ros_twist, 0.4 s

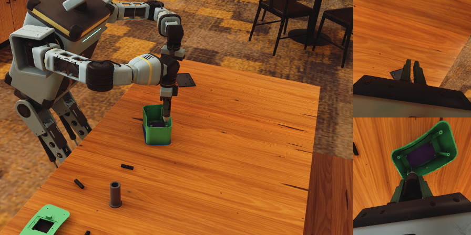R 551 -93 924, 1 0 -100, -22 97 0, 34. L 449 281 913, 0 0 -100, -100 -1 0, 9. Base. Camera 1042 -1597 1923, -24 80 -55, 95 32 6

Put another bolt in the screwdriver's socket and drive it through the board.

right_twist: {linear: {x: -0.002, y: -0.001, z: -0.006}, angular: {x: 0.00, y: 0.00, z: 0.00}}
right_gripper: {position: 0.000}
left_twist: {linear: {x: 0.000, y: 0.000, z: 0.000}, angular: {x: 0.00, y: 0.00, z: 0.00}}
left_gripper: {position: 0.009}
cmd_vel: {linear: {x: 0.000, y: 0.000}, angular: {z: 0.000}}
